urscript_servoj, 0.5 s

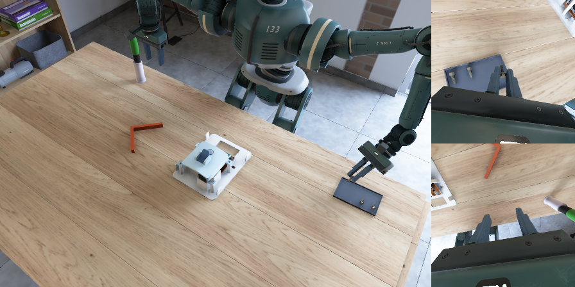R joints 141 75 -123 127 -71 96 50, 329 -310 266, 0 0 -100, 0 -100 0, 53. L joints 23 116 -91 109 -144 -36 30, 248 496 62, 64 -37 -67, -49 -87 0, 13. Torso joints 352. Base. Camera 1103 512 1027, -55 -38 -75, -57 82 0
servoj([2.4525, 1.3035, -2.1444, 2.2133, -1.2367, 1.6728, 0.8658]) # right
rq_move(133) # right
servoj([0.4093, 2.0241, -1.5938, 1.9016, -2.5198, -0.6212, 0.5276]) # left
rq_move(225) # left
set_torso([0.352])
set_base([0.000, 0.000, 0.0000])

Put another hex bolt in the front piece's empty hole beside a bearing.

servoj([2.4524, 1.3040, -2.1448, 2.2129, -1.2373, 1.6733, 0.8667]) # right
servoj([0.4088, 2.0257, -1.5908, 1.9044, -2.5207, -0.6191, 0.5292]) # left
rq_move(254) # left
set_base([0.000, -0.026, 0.0000])
